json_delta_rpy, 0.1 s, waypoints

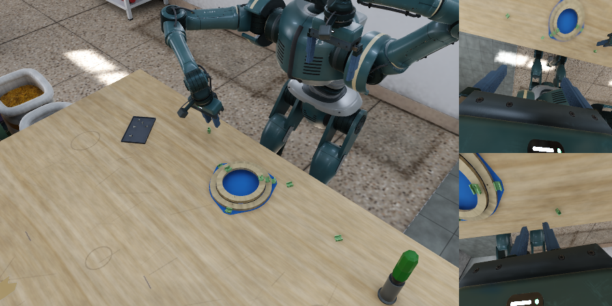R 388 -144 892, -27 -2 -96, 11 -99 -1, 30. L 285 207 1216, 0 0 -100, 0 -100 0, 110. Base. Camera 1043 619 1759, -48 -51 -72, -70 71 -3

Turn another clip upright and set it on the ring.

{"right": {"position": {"x": -16.4, "y": -33.7, "z": -1.3}, "rotation": {"roll": -0.6, "pitch": 4.5, "yaw": -22.0}}, "left": {"position": {"x": 0.0, "y": -0.1, "z": -0.2}}, "base": {"forward": -0.3, "left": -0.2, "turn_left": 0.0}}
